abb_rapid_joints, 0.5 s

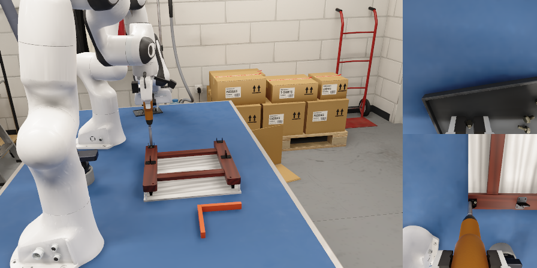R joints 6 9 63 129 -10 46 75, 256 132 233, 0 1 -100, 0 -100 -1, 35. L joints -56 22 -3 151 9 7 24, 256 723 17, 0 0 -100, -100 -4 0, 8. Camera 319 -1138 618, 9 92 -38, 99 -11 -3
T_ROB_R: MoveAbsJ [5.8,8.7,62.9,129.4,-10.1,46.4,75.2], vmax, fine, tool0;
T_ROB_R: g_MoveTo 35.2;
T_ROB_L: MoveAbsJ [-56.4,22.4,-3.2,150.5,9.5,7.3,23.9], vmax, fine, tool0;
T_ROB_L: g_MoveTo 8.1;

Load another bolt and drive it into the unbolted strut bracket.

T_ROB_R: MoveAbsJ [5.7,8.8,63.0,129.5,-9.9,46.1,75.1], vmax, fine, tool0;
T_ROB_R: g_MoveTo 0.0;
T_ROB_L: MoveAbsJ [-56.0,22.1,-3.1,151.3,9.7,6.9,24.2], vmax, fine, tool0;
T_ROB_L: g_MoveTo 0.1;
